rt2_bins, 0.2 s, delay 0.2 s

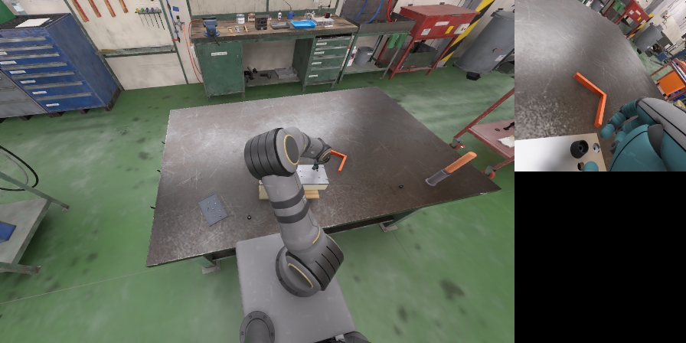R 434 -225 936, 0 0 -100, 51 -86 0, 18, tips 14 18 90, 14 61 91, 5 36 62. Base. Camera 12 144 1550, 58 -12 -80, -20 -98 0

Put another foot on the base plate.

0 128 128 135 128 128 128 197 128 128 128 128 128 128 128 128 128 128 128 128
